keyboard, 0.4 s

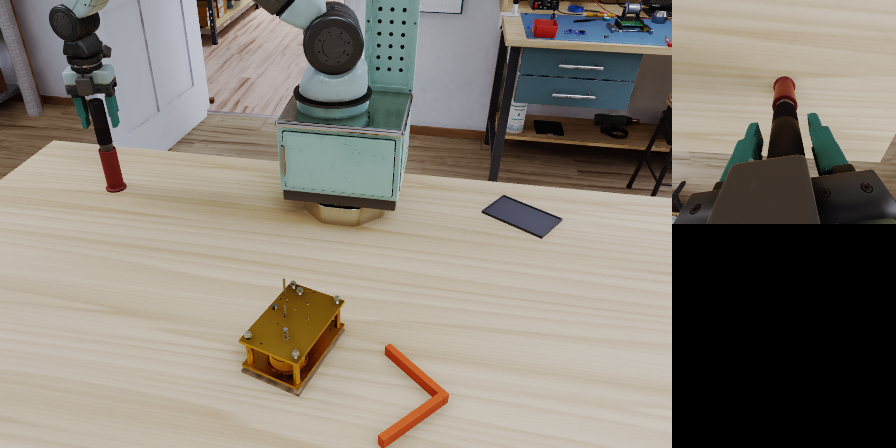R -530 545 1213, 0 100 0, -100 0 -7, 54. Camera 719, 0 56 83, 100 0 0

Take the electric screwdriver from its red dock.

> a2 f13 w1
